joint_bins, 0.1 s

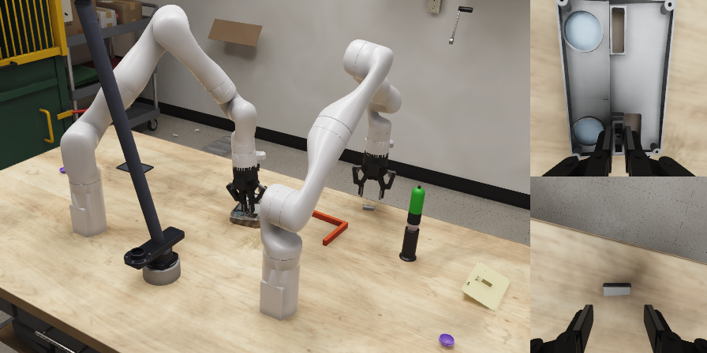R joints -6 50 -11 76 10 55 8, 636 -333 70, 0 1 -100, 25 -97 -1, 54. L joints 58 40 14 105 -21 34 -43, 363 -37 51, 2 -8 -100, 22 -97 8, 12. Camera -912 -861 917, 77 46 -45, 52 -85 2

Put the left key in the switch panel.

128 128 128 128 128 128 128 162 128 128 128 128 128 128 128 80
